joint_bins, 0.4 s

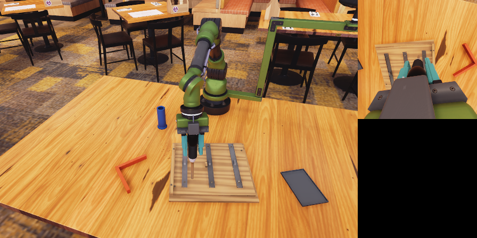R joints 3 31 5 77 -16 69 -41, 539 26 185, 23 10 -97, 38 -92 0, 39. Camera 1059 164 720, -75 -26 -60, -31 95 -2

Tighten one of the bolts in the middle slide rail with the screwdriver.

103 121 128 140 123 120 163 79
